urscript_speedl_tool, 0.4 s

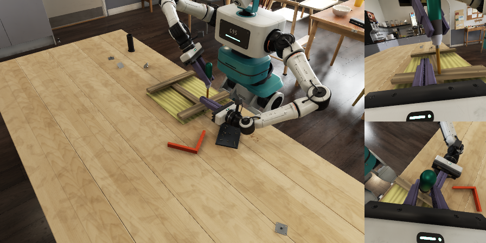R 121 667 1064, 56 78 -30, -45 -1 -89, 32. L 94 752 1031, -66 3 75, 75 0 66, 2. Base. Camera 839, 0 65 76, 100 1 0

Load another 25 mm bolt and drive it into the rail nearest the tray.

speedl(in_tool([0.009, 0.002, -0.010, 0.04, -0.01, -0.04]), a=5) # right
rq_move(255) # right
speedl(in_tool([0.000, 0.000, 0.000, 0.00, 0.00, 0.00]), a=5) # left
rq_move(255) # left
set_base([0.000, 0.000, 0.000])
